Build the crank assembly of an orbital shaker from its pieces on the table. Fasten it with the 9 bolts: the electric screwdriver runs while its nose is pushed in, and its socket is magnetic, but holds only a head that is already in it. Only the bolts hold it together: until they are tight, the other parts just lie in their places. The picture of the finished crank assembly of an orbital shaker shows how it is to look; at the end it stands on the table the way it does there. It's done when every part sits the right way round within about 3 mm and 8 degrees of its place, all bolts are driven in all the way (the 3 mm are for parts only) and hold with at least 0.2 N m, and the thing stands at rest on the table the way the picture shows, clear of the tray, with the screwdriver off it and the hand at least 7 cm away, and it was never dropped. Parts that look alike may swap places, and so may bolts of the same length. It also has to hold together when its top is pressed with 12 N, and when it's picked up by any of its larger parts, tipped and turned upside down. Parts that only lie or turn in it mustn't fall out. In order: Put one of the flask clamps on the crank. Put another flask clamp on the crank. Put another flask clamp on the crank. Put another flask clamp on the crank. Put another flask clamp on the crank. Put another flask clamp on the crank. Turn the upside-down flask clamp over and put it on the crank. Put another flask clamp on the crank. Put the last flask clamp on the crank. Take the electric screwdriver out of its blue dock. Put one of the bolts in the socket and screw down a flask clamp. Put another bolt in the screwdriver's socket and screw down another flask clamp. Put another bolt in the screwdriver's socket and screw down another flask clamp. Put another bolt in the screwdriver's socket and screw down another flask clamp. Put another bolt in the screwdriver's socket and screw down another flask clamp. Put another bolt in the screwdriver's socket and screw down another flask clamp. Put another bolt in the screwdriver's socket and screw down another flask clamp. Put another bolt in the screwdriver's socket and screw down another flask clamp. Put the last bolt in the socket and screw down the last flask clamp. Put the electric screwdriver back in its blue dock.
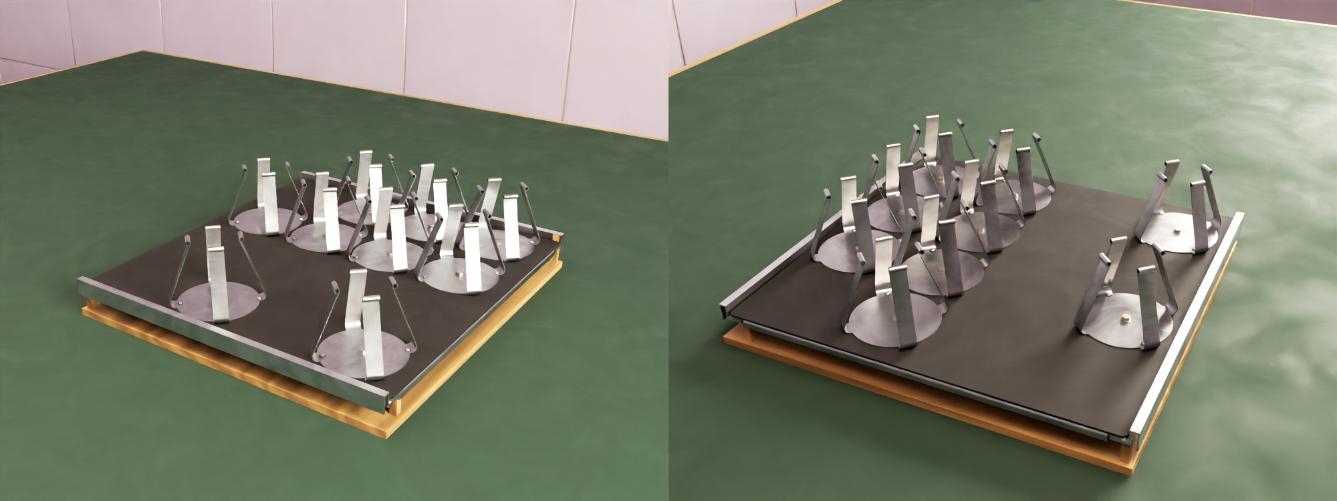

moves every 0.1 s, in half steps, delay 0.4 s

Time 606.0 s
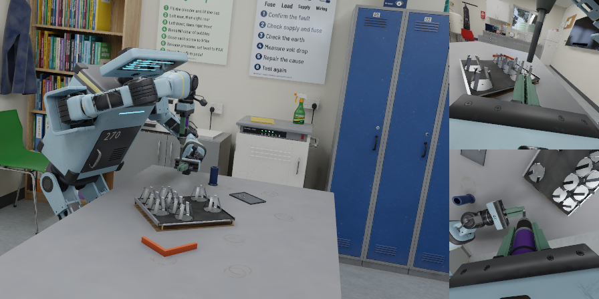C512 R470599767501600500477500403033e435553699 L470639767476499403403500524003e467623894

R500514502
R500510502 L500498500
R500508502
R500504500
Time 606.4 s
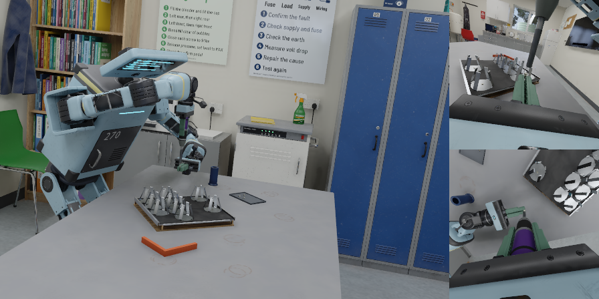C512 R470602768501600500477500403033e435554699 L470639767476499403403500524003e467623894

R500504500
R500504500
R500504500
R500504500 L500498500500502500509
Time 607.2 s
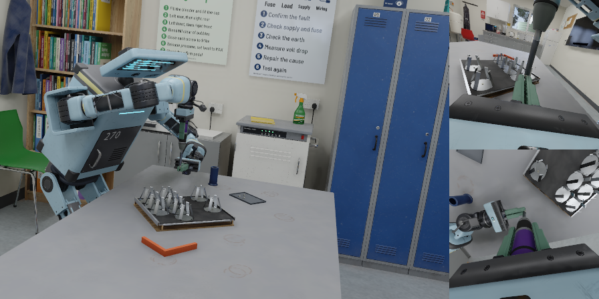C512 R470605768501600500477500403033e436555699 L470639767476500403403500524003e467623894

hold
hold
hold
hold
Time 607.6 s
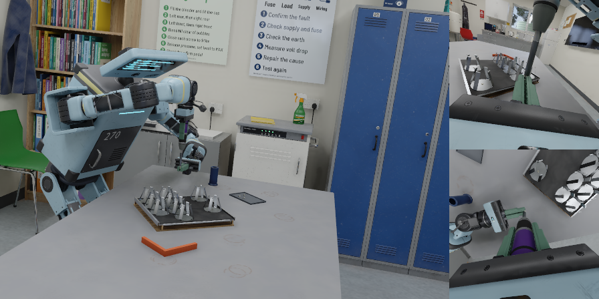C512 R470605768501600500477500403033e436555699 L470639767475500403403500525003e468623894

hold
hold
hold
hold
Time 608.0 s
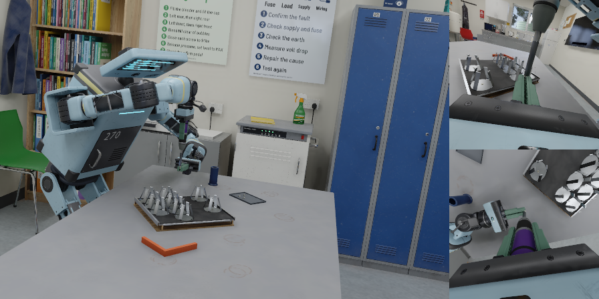C512 R470605768501600500477500403033e436555699 L470639767475500403403500525003e468623894

hold
L500498498498500500490
hold
R502502500
R504502498502498500500
R504502496502496500500
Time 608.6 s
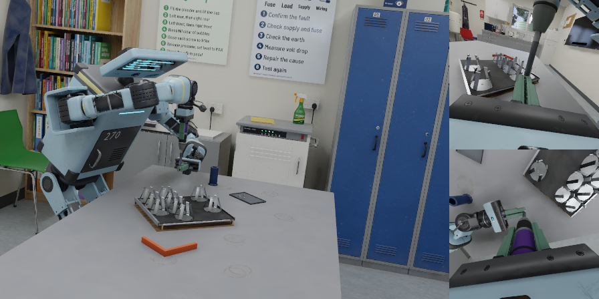C512 R470605768501600500477500403033e436556699 L470639767475500403403500525003e468623894

R503500494500494498500 L498498500500500500500
R500500496500492498500
R496500498500490500500
R496502498500490500500
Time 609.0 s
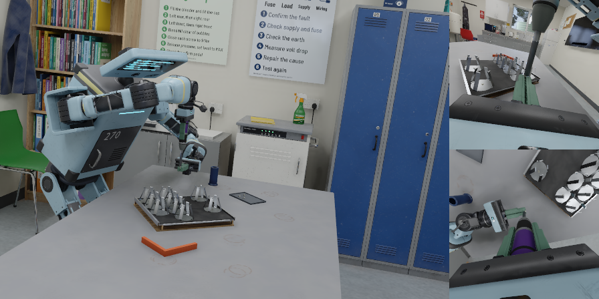C512 R471605768500600500478500402033e436556699 L470639767476499403403500524002e467623893

R496502500500492500500
R498500504500492500500
R502500504500490500500
R504502504500490500500
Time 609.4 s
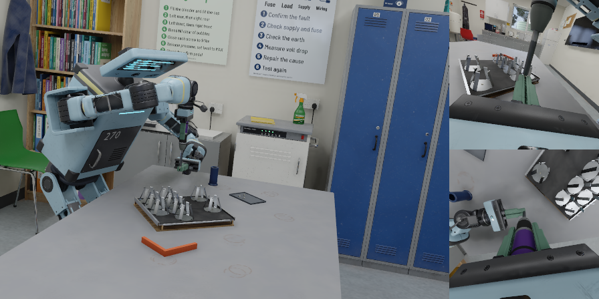C512 R471605767501600501484501401033e436556698 L470639767476500403403500524002e467623893

R504502500500492500500
R502500498500492500500 L500498500
R500500496500490500500
R498502496500490500500
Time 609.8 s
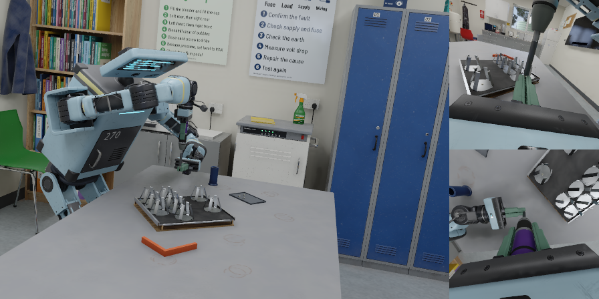C512 R470605768501600501490501401033e436557699 L470639767476500403403500524002e467623893

R498502498500490500500
R498502500500492500500
R498502502498492500500
R500502502498490500500
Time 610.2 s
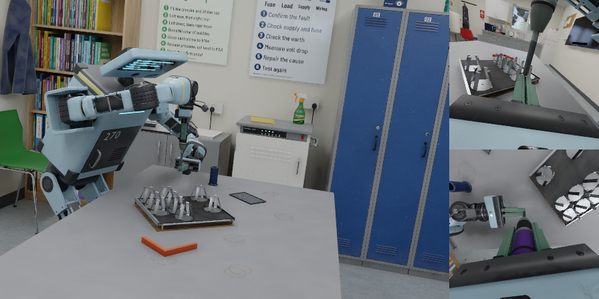C512 R471605768501600501498501400033e436557699 L470639767476500403403500524002e467623893

R502502502500490500500
R504500500502492500500
R502500500500492498500
R500498500500490498500
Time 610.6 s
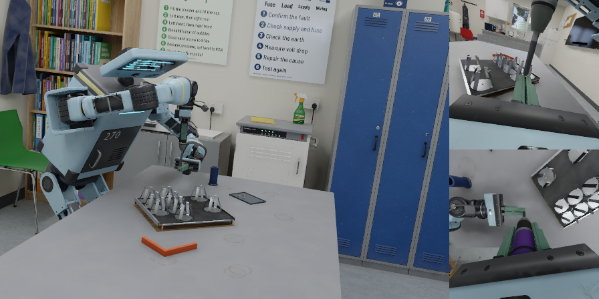C512 R471605767501600500504500400033e436558698 L470639767476500403403500524002e468623893

R500498500500488498500
R500498500500484498500
R500500500500468498500
R500500502500450498500
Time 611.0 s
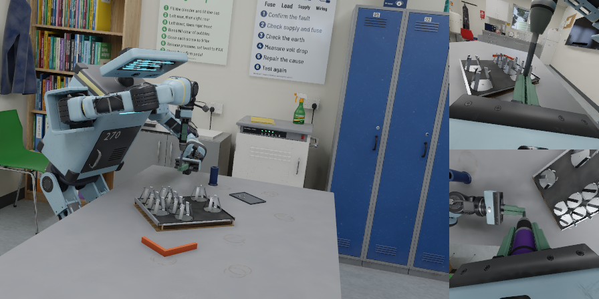C512 R471606767500600500511500401033e436558699 L470639767476500403403500524002e467623894

R502500502500438500500
R502500500500432500500
R500502500502430498500
R500500500500428498500
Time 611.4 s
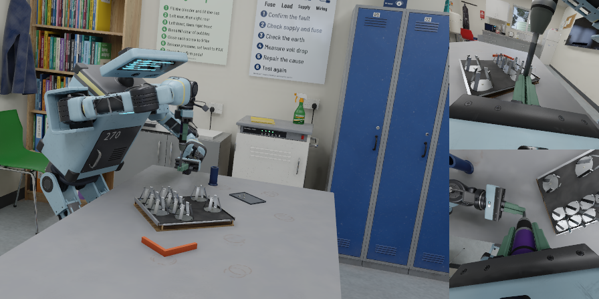C512 R471606767500600500530500405033e436559699 L470639767476500403403500524002e467623893

R500500502500428498500
R500500502500432498500
R500500502500444498500
R500500502500458498500
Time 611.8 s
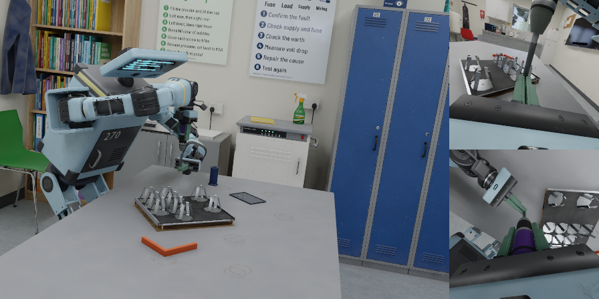C512 R471606768500600501573500431033e437562699 L470639767476500403403500524002e467623894

R500500502500478498500
hold
hold
hold
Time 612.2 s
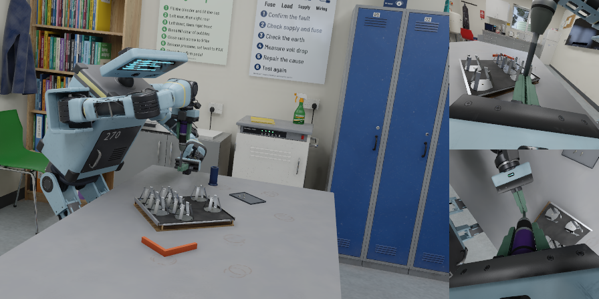C512 R471606768500600500596500471033e438564699 L470639767476500403403500524002e467623894

hold
hold
L498500500500500500514
L498500500500500500507
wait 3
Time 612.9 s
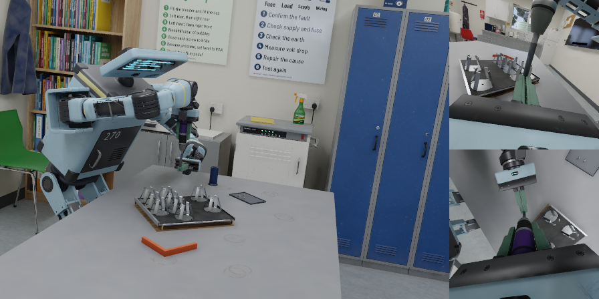C512 R470606768500600500597500477033e438564699 L470639767476500403403500524002e467623894

R500492500
R502486500
R502480500 L500500500
R500480500
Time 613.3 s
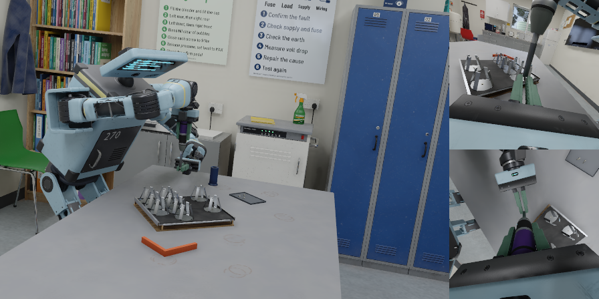C512 R470606768500600501597500476033e438565699 L470639767476500403403500524007e467623894

R500484500
R498490500
hold
hold
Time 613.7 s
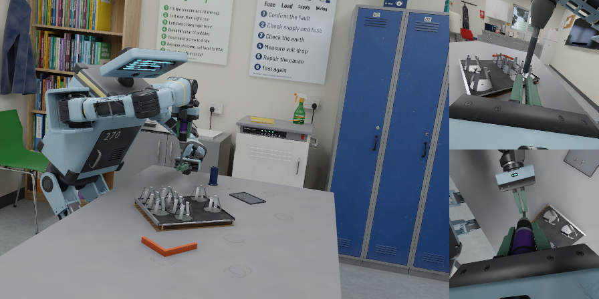C512 R471603768501600500597499476033e438563699 L470639767476500403403500524007e467623894

hold
hold
hold
hold
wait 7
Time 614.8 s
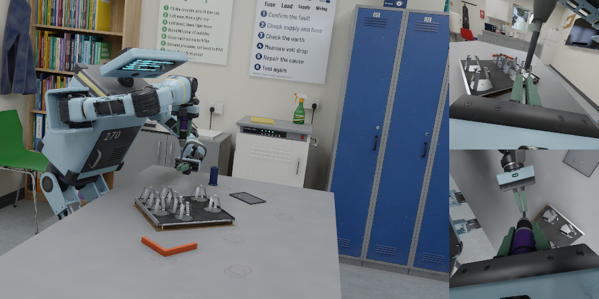C512 R470602768501600500597499476033e438562700 L470639767476500403403500524007e467623894

hold
hold
hold
hold
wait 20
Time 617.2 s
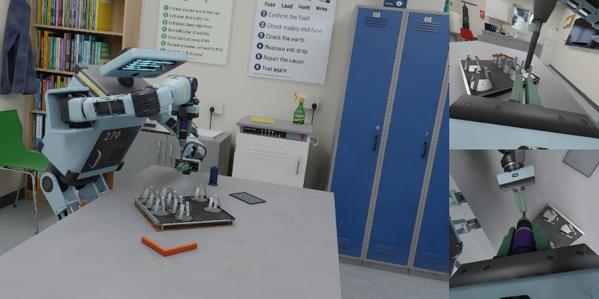C512 R470602768501600500597499476033e438562700 L470639767476500403403500524007e467623894

hold
hold
hold
hold
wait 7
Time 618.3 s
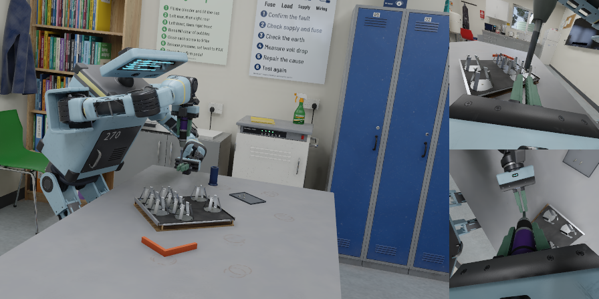C512 R470602768501600500597499476033e438562700 L470639767476500403403500524007e467623894

hold
hold
hold
hold
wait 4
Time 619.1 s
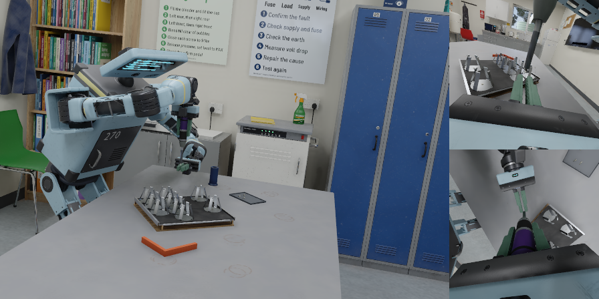C512 R470602768501600500597499476033e438562700 L470639767476500403403500524007e467623894

hold
hold
hold
hold
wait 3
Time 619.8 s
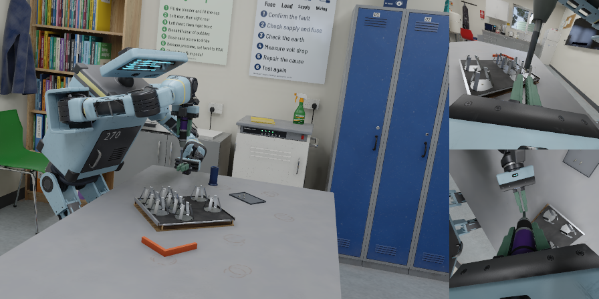C512 R470602768501600500597499476033e438562700 L470639767476500403403500524007e467623894

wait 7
R500498498
R495498489500504500500 L501500508
R490500479500510500500 L504500517
R480504461500518500500 L511502525503500494500
R472508444500528500500e474500443 L523504531506500487500
R466512428500536500500 L535506528511502473500
R462514415500540502500 L548510522517504462500
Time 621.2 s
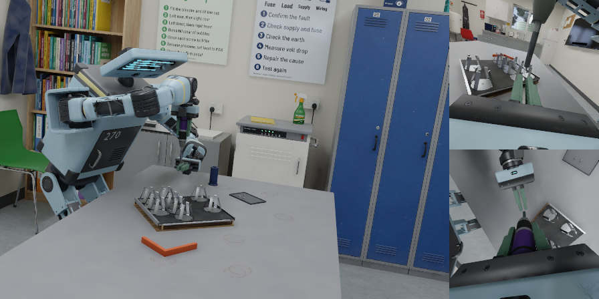C512 R470602766501600500597499474033e437562699 L470639768476500403403500524007e467623894

R460516411500542502500 L555516514522506452500
R458510413500542500500 L561518509525510444500
R456510412500542500500e432504424 L564518507525514442500
R456512410500542502500 L566518508525518444500e536474482
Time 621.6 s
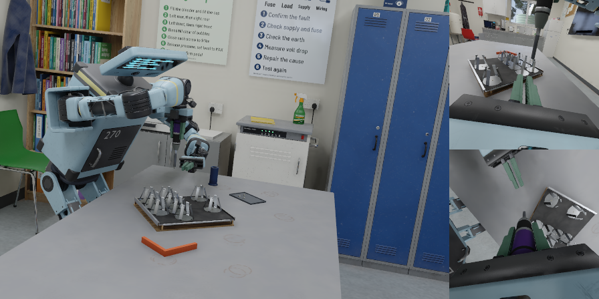C512 R464604754501600500589499454033e432563687 L476640774475509403404512526007e467616898

R458514415500540502500e425508433 L566520508526520447500
R459520421500538502500 L563526509528522449500e535496476
R471512434498532498500e435504454 L567512510526526447500
R476530449500524502500 L561524513528530451500
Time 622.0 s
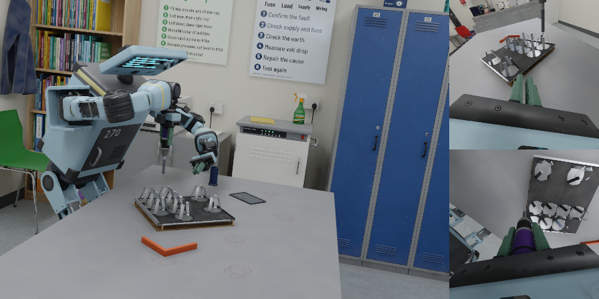C512 R454607734502600501569499428033e419565669 L489643776477535409419544538007e474607896

R487530470500514500500 L569514512528534451500
R493544487 L567522512529536455500
R496546496 L567520514529538459500
R498544498500500500500 L565520516531540461500
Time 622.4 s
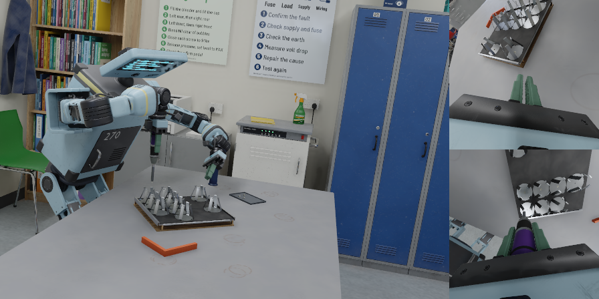C512 R447612718501600500548500412033e404569657 L503649778480561423449561561007e482605890

R498536498 L565516516530542463500
R498526500 L565514514530544465500
R500518502 L565514512532546469500
R500508502 L567512512533548472500
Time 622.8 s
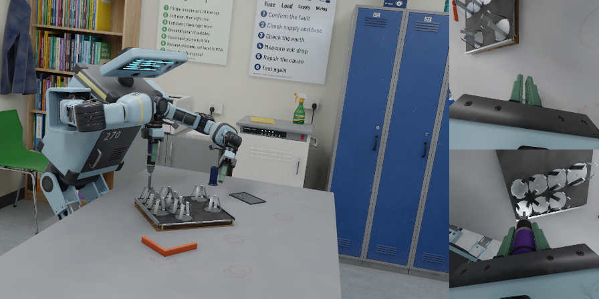C512 R445621715501600500545500411033e399573654 L518653781484581443489556582007e489604881

R500502500 L565510514535550476500
L563510515535548480500
L557514513532544484500
L547518512528538487500
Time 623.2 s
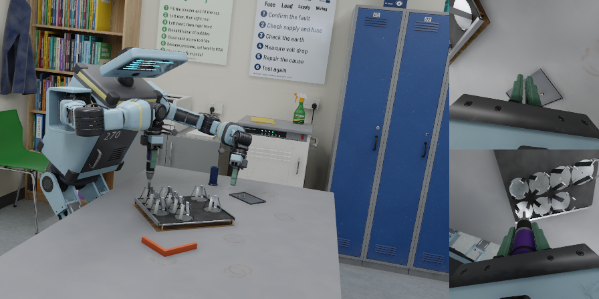C512 R445627715501600500545500410033e399577653 L532656784490594467530534589007e495603868

L531524508519528492500
L519530506511516495500
L508526503504508496500
L502518500
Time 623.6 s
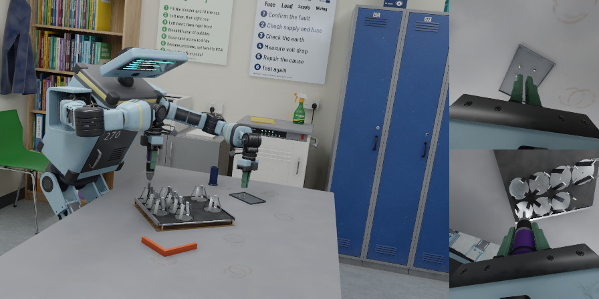C512 R445627715501600500545500410033e399578653 L545659787497600493562507578007e500600853

L498510498500500500500
hold
hold
hold
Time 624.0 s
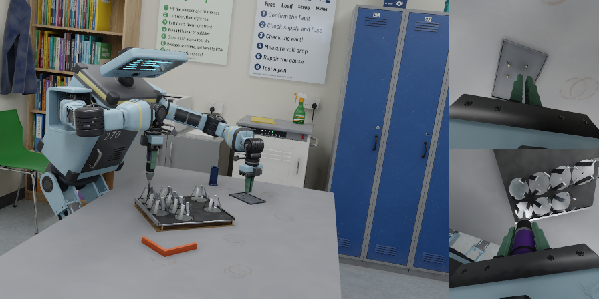C512 R445627715501600501545500411033e399578653 L549664788500600501571500571007e501600847

hold
hold
hold
hold
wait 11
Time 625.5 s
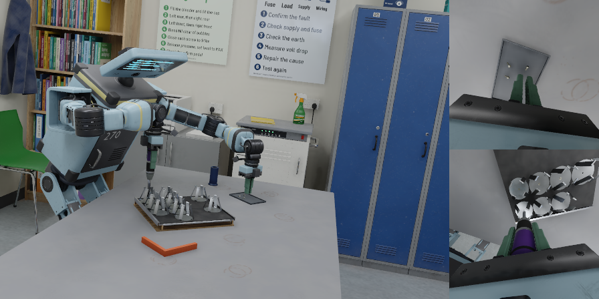C512 R445627715501600501545500410033e399578653 L549665788499600501570500571007e501601847

hold
hold
hold
hold
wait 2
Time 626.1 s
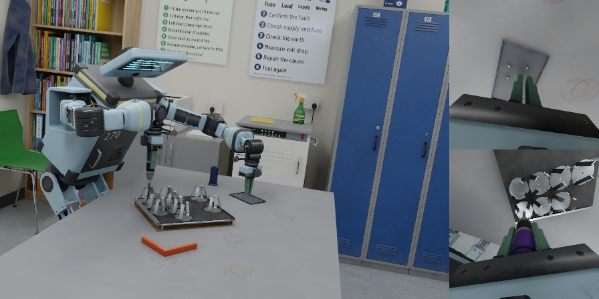C512 R445627715501600501545500410033e399578653 L549665788499600501570500571007e501601847

L500500500500494500500
R500500500 L502500500500480500500
R502504500 L500500500500462500500
R502508500 L500502500500444500500
R502508500 L500502500500432500500
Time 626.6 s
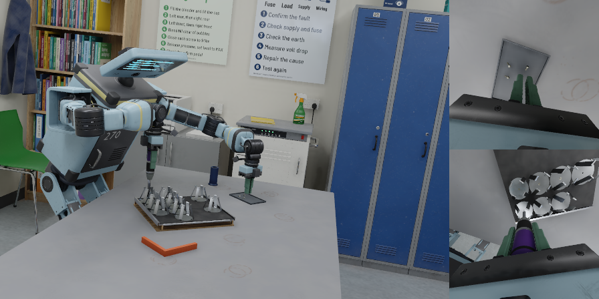C512 R445627715501600501545500410033e399578653 L549665788499600501570500571007e501601847

R502506502 L500502500500428500500
R500504504 L500502500500428500500
R498504504 L500502502500428500500
L500502500500428500500
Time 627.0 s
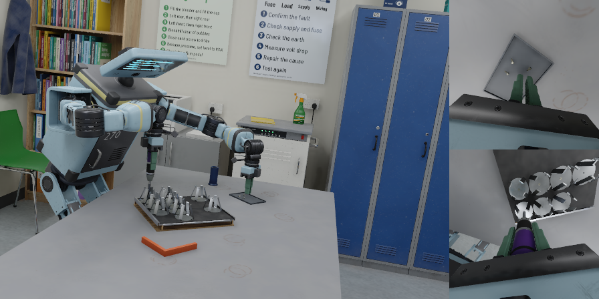C512 R445629715501600500545500410033e399578653 L549665788499600501543500590007e501601847

R498498498 L500500500500426500500e502498502
Re496492498 L498500500500426500500
R502498496 L498500500500426500500
R504498498 L498502500500426500500
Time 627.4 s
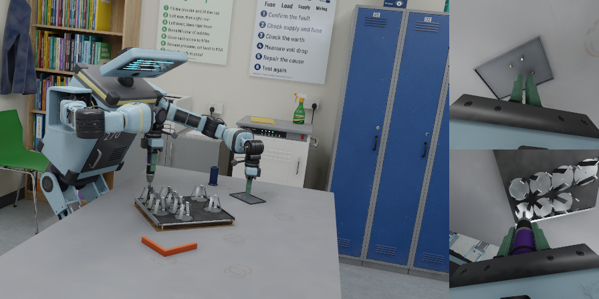C512 R445630716501600500545500410033e400579653 L549665788499600501491499600007e501602846

R504500502 L498504502500428500500
R500500504 L500502502500426500500
R498500504 L500502502500426500500
R496500502 L498502500500428500500
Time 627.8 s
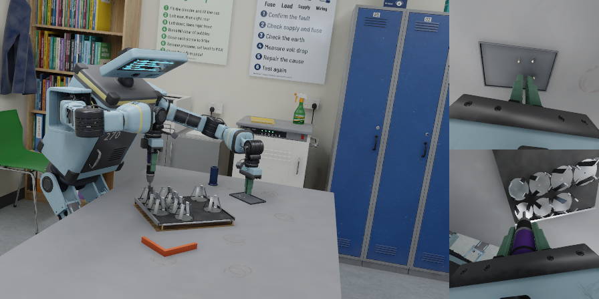C512 R445630715501600501545500411033e399578653 L549665788499600501440499580007e501602846

R496500498 L498500500500428498500
R500498496 L498500500500426500500
R504498496 L498500502500426500500
L498502502500426500500
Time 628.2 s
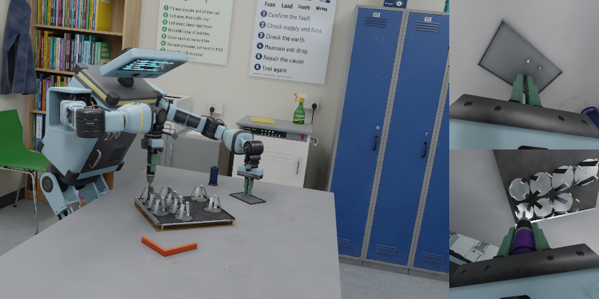C512 R445630716501600500545500410033e400579653 L549666788499600501407499536007e500604847

R502500502 L500502502500426500500
L500500500500428500500
R500500502 L500500500500428500500
R498500502 L500502500500426500500
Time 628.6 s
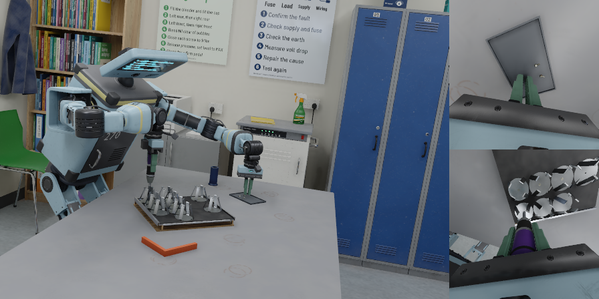C512 R446631715501600501545500411033e399579653 L548666788499600501402499482007e500605847

R498502500 L498502502500426500500
L498500500500428500500
L498500500500426500500
L498500500500426500500
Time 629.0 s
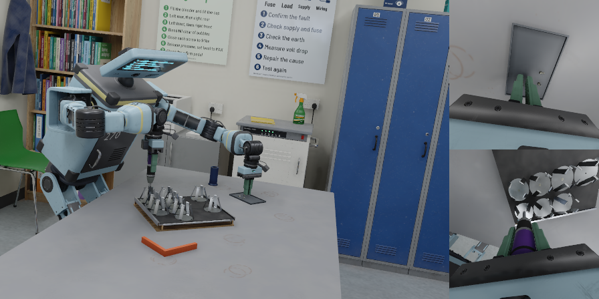C512 R446631716501600500545500410033e400579653 L548666788499600500425500434007e500606847

L498500500500426500500
R500502500 L500502500500426500500
L498502500500428500500
L500500500500428500500
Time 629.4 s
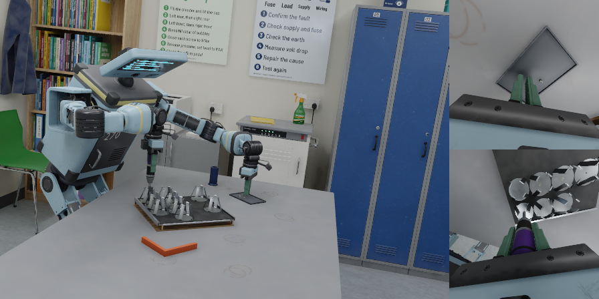C512 R445631716501600501545500411033e399579653 L548666788499600500471500404007e499608847

L500500500502428500500
L498502500500426500500
L498502500500426500500
L500502502500426500500
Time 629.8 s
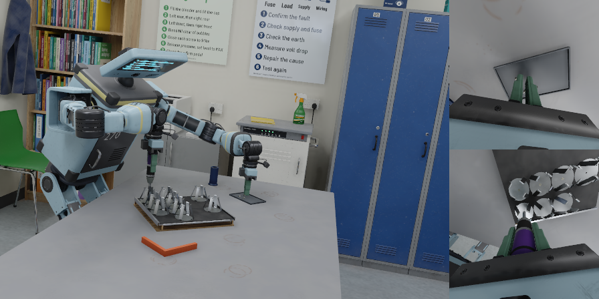C512 R446631716501600501545500410033e400579653 L548667788500600500525500403007e499609847

L500500500500428500500
L498502502500428500500
L500502502500428500500
L500502500500426500500
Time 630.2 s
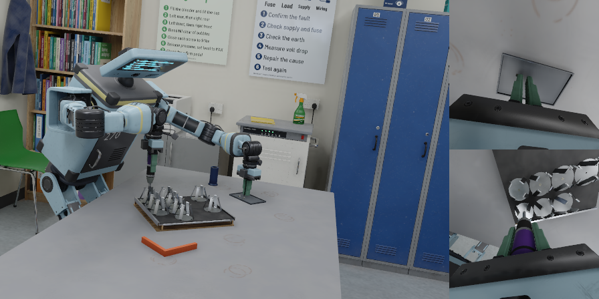C512 R445631716501600501545500410033e400579653 L547667789500600500572501431007e498611847

L500500500500426500500
L500502500500432500500
L500504500500444500500
L498506502500462500500
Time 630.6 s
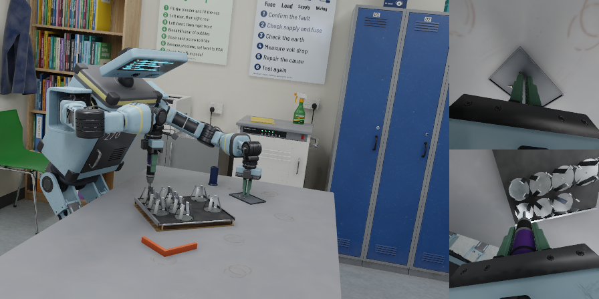C512 R445631716501600501545500410033e400579653 L547667789500600500598500479007e497613847

L500506500500482500500
L502506500
L500506498
L500504498
